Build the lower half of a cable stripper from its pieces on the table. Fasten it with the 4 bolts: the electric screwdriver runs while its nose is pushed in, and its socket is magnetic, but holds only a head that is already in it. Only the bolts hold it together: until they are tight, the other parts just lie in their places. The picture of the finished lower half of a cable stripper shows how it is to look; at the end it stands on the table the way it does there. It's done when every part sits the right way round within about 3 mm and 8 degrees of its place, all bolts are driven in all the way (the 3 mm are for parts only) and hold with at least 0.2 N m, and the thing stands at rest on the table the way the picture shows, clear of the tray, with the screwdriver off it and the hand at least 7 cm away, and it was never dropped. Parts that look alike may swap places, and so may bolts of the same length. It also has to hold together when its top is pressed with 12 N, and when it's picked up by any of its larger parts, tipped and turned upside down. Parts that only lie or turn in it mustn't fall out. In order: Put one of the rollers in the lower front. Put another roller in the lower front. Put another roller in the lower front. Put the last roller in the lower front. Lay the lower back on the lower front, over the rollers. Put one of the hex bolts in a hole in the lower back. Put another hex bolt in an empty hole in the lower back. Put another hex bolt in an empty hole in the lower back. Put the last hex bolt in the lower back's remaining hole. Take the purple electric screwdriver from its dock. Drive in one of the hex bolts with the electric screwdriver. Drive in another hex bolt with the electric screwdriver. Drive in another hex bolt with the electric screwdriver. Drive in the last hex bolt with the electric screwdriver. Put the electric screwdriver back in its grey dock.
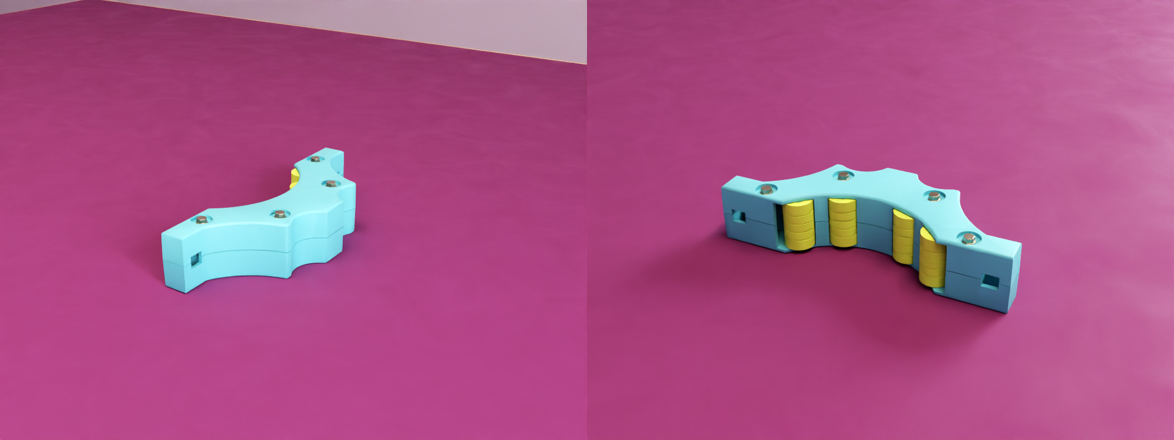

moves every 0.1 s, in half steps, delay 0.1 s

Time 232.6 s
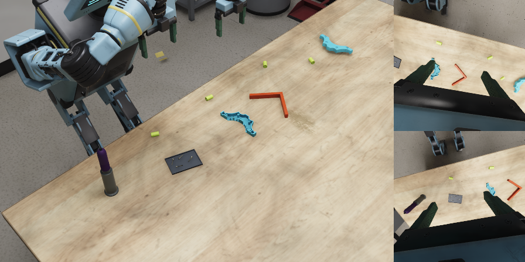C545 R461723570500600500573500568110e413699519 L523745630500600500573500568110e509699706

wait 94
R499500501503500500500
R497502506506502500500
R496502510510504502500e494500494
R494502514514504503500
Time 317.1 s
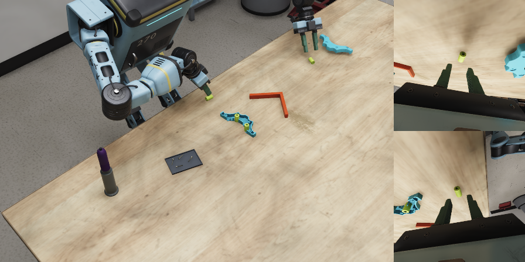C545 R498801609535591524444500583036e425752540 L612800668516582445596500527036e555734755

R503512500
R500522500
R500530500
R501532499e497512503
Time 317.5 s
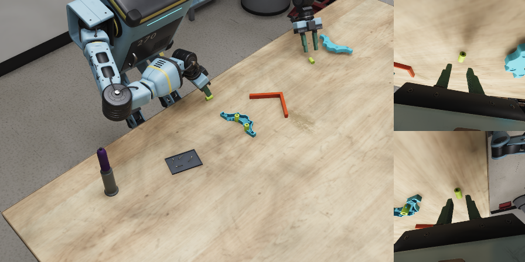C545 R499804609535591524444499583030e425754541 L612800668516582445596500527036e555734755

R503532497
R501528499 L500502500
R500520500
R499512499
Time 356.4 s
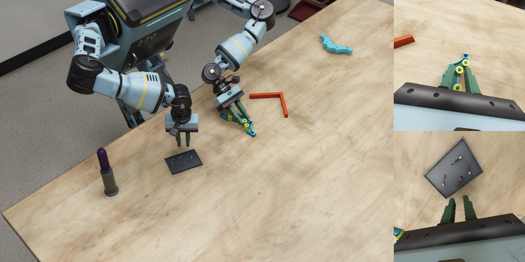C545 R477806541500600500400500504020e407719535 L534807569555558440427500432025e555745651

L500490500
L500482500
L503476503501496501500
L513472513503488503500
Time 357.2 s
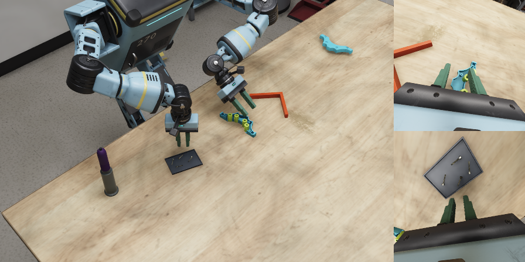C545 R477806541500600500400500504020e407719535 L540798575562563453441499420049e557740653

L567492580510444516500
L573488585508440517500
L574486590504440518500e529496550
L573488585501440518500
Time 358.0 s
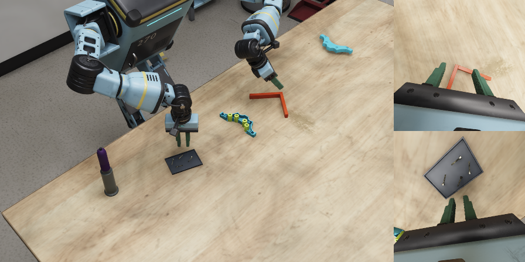C545 R477806541500600500400500504020e407719535 L572792614554582516530499405062e570733676

L562494583493440518500
L560498584491440517500
L560498581489440514500e514500574
L560498575487440513500
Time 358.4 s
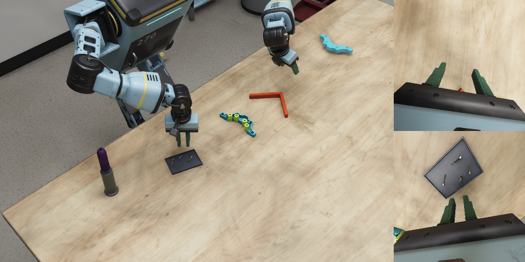C545 R477806541500600500400500504020e407719535 L586792632532590530570499429062e573734692

L562498571486440511500
L563502573486442508500
L564504574484442507500
L564504574483440506500
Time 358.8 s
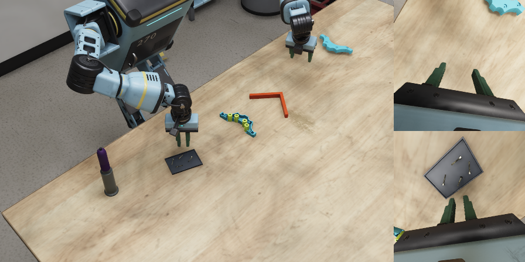C545 R477806541500600500400500504020e407719535 L600792648511595529594499467062e574735707

L564508571482440504500e495498558
L569508573482440501500
L572506573482442498500
L570506571483442497500
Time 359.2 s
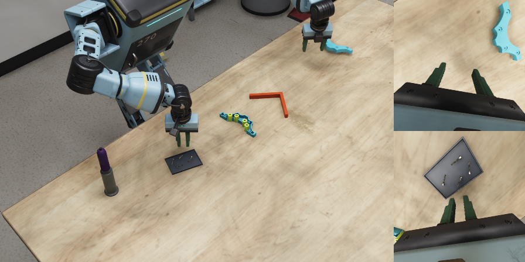C545 R477806541500600500400500504020e407719535 L613793662499598519600499507062e573735716

L567506568483442494500
L566510564483446494500
L562516560486452494500
L552516550490462493500
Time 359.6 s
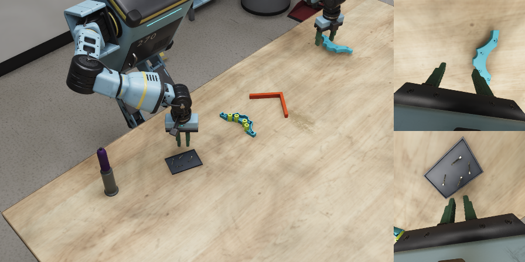C545 R477806541500600500400500504020e407719535 L627795677497600505588500548062e571737724

L541516539493472493500
L529514527496482496500
L518512516499492499500
L508506506499498499500
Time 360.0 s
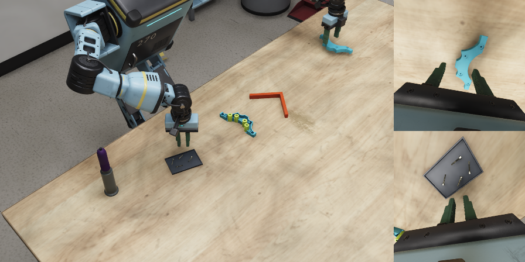C545 R477806541500600500400500504020e407719535 L636798685500600501577500564062e571738726

hold
hold
hold
hold
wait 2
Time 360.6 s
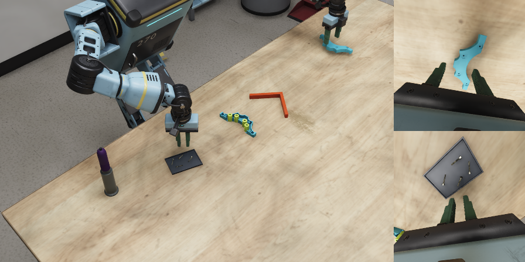C545 R477806541500600500400500504020e407719535 L636799685500600500577500564062e571738726

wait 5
L500500500500500500485
L500504500
L501508499
L504514499
L504522499
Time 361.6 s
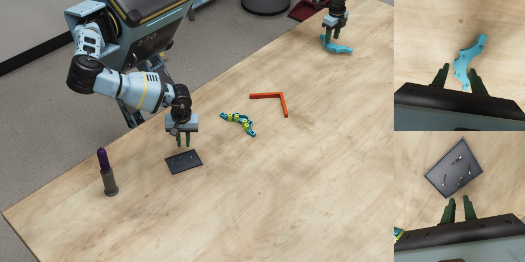C545 R477806541500600500400500504020e407719535 L636800685500600500577500564047e571739726

L503526500
L504528501
L503526500
L501520499
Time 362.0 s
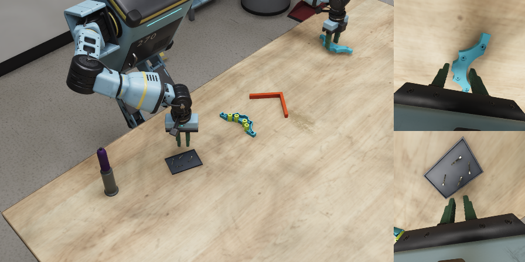C545 R477806541500600500400500504020e407719535 L637806685500600500577500564047e571741724

L500512500
L499508501
hold
hold
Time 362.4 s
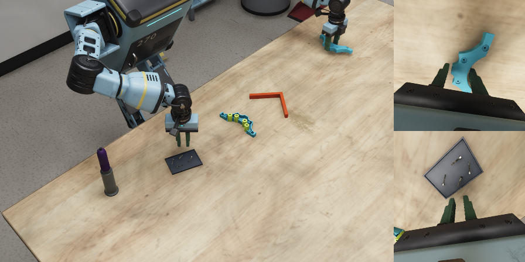C545 R477806541500600500400500504020e407719535 L637809685500600500577500564047e571742723

L501500501500500500460
L501500501500500500460
L500500500500500500460
hold
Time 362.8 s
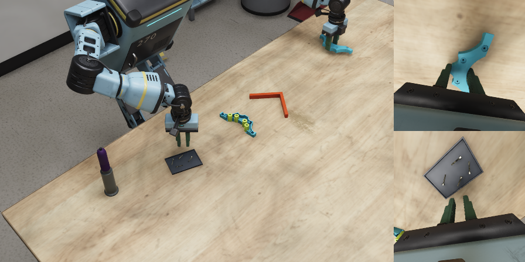C545 R477806541500600500400500504020e407719535 L637808685500600500577500564038e571742723

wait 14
L500498500
L499492499
L499486499
L500478500
L499472499500504500500
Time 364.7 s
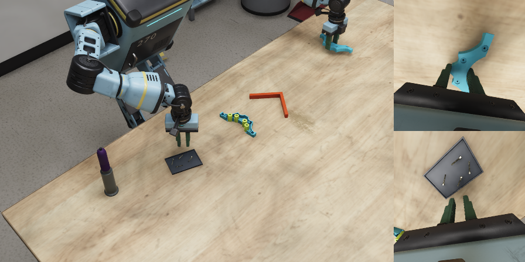C545 R477806541500600500400500504020e407719535 L637807685500600500577500564038e571741724

L492466491500512500500
L482462481500520500500
L472466471500530500500e499482510
L462474461501540501500
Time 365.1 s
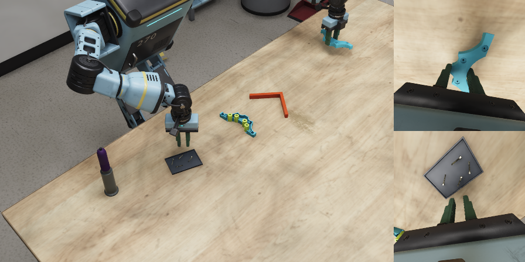C545 R477806541500600500400500504020e407719535 L635800683501600500582500557038e571739726

L450480446501550501500
L440484436500558500500
L437486430499562501500
L437492427499564501500
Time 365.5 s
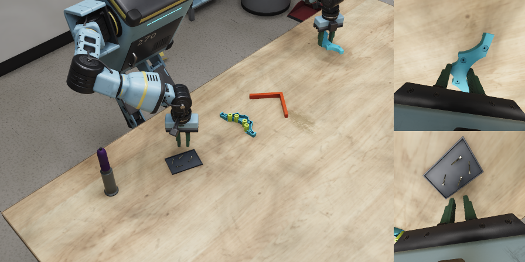C545 R477806541500600500400500504020e407719535 L623794670501600500598499518038e570737726

L433494426500564500500e506496480
L430492429501562501500
L430490429501562501500
L430490429499564501500
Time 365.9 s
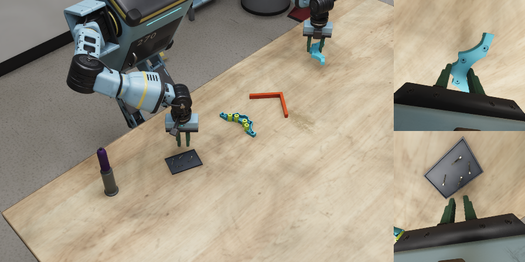C545 R477806541500600500400500504020e407719535 L610793656501600500597500475038e571737723

L431488427499564501500e507494462
L431490427500564500500
L431492427500564500500
L431498430500562500500
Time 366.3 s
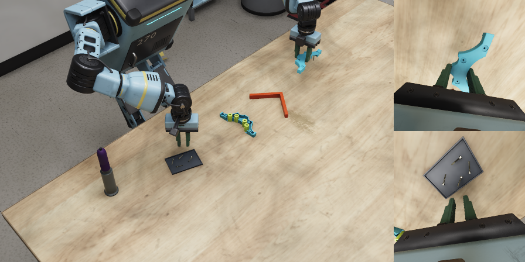C545 R477806541500600500400500504020e407719535 L593791638501600500569500428037e573737711

L430500429500562500500
L430502429499564501500e503498438
Re500498500 L431504427499564501500
L433506429500562500500e495502429
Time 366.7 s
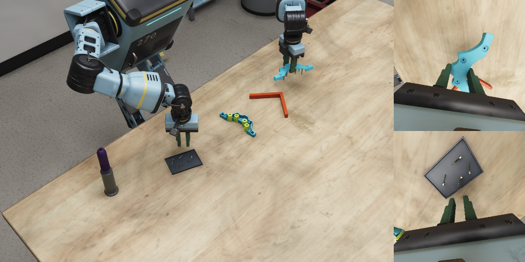C545 R477806541500600500400500504020e407719535 L579791624500600500533500406037e574737701

L433508429499562499500
L431518433500564500500
L434506427499564501500
L434508427500562500500
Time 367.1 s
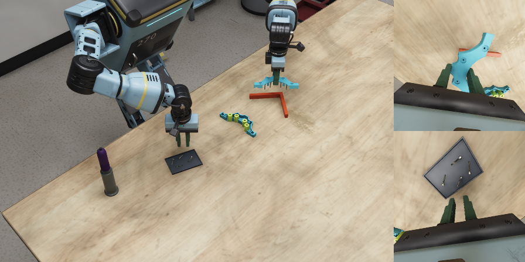C545 R477806541500600500400500504020e407719535 L564793609500600500485500401037e572738686

L438508432499558499500e477500428
L443510442499552499500
L452508452499542501500
L462508461499532501500
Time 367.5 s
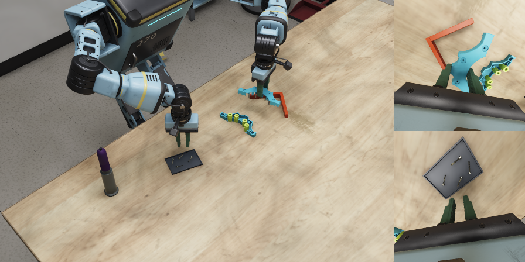C545 R477806541500600500400500504020e407720535 L550795594501600500444500417037e567739670

L473508473500520500500
L483506483500512500500
L493502493
hold
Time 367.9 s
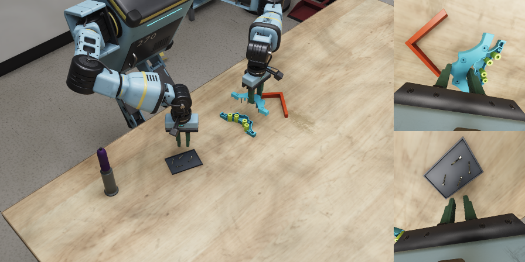C545 R477806541500600500400500504020e407719535 L544796587500600500430500429038e563740662

L500500500
hold
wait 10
L496500496499500501500
L490502490496500504500
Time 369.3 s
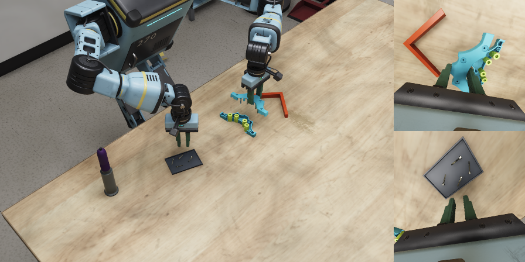C545 R477806541500600500400500504020e407719535 L544796587499600499430499429037e563740662

L480504480493500507500
L473506473490500510500
L469510469487500513500e493510493
L468512467486500514500
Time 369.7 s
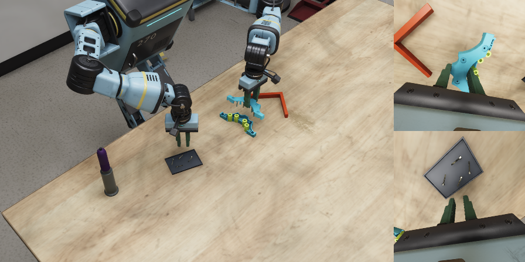C545 R477806541500600500400500504020e407719535 L539798582494600494430491429037e562742661

L472512471489500511500
L479512479491500508500
L489508489494500506500
L496508496
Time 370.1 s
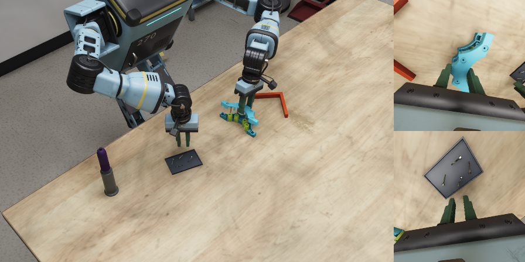C545 R477806541500600500400500504020e407719535 L533800577485598486431480430038e561746660

L500506500
L500504500
L500502500
hold
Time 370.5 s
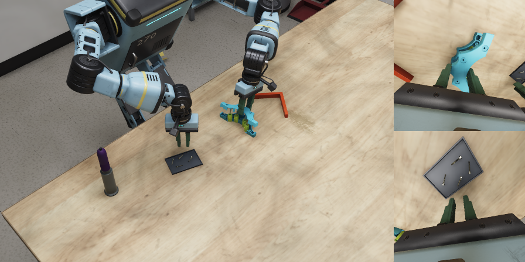C545 R477806541500600500400500504020e407719535 L533801577485598486431479431038e561746660

hold
L500500500
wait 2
L500504500
L500508500
L499508499
L499508499
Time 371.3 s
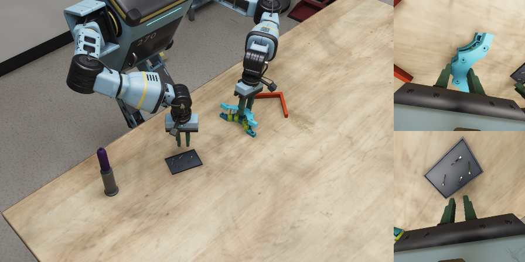C545 R477806541500600500400500504020e407719535 L533803577485598486431479431037e560747659

L499508499
L497506500
hold
L497506503
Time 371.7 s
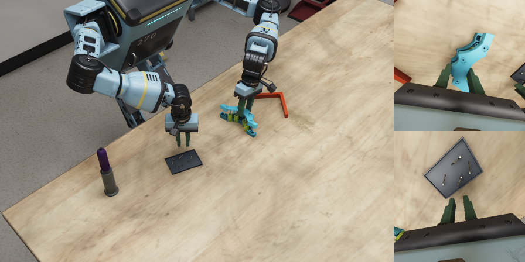C545 R477806541500600500400500504020e407719535 L533803576485598485431479431037e560748659

L500504503
L504504504
L507504501
hold
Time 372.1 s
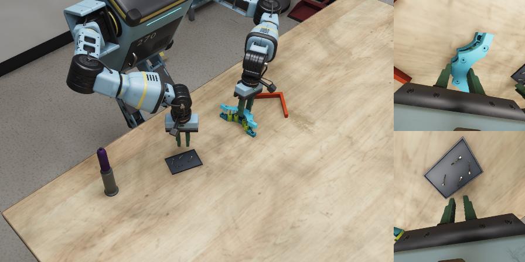C545 R477806541500600500400500504020e407719535 L533804577485598486431479431037e560748660

L501500499
L499502501
L497504503
L496504501
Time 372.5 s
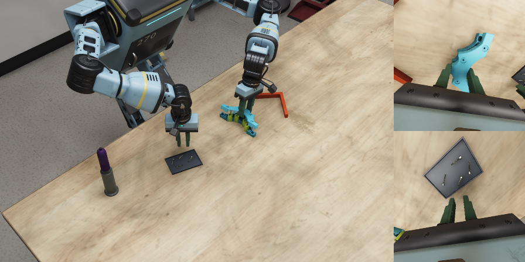C545 R477806541500600500400500504020e407719535 L534804577485598486431479431037e560748660

L497504500
L497504497
L500504494
hold
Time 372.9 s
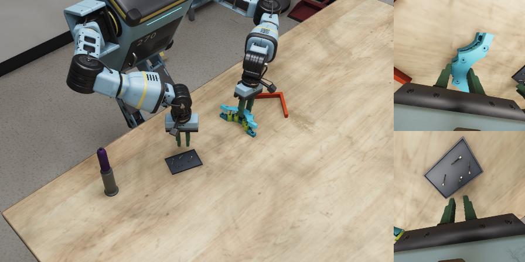C545 R477806541500600500400500504020e407719535 L533804577485598485431479430037e560748660

hold
L497504497
L497504500
L497504503
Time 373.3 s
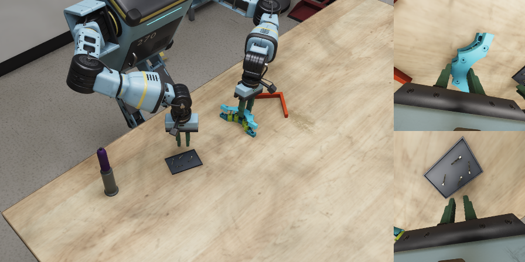C545 R477806541500600500400500504020e407719535 L533804577486598486431480430037e560748659

L500502503
L501504501
L504504499
hold
